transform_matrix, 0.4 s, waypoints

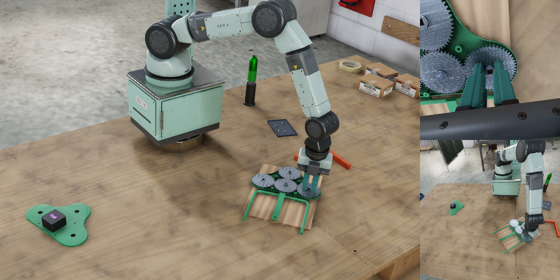R 487 173 792, -5 3 -100, 76 65 -2, 15. Camera 1353 -860 1736, -68 51 -52, 57 82 5
matrix: -0.651 0.758 -0.049 0.487 0.757 0.652 0.032 0.173 0.056 -0.017 -0.998 0.792; gripper: 0.015

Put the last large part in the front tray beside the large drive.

matrix: -0.682 0.732 -0.005 0.487 0.732 0.682 -0.003 0.174 0.002 -0.006 -1.000 0.790; gripper: 0.011
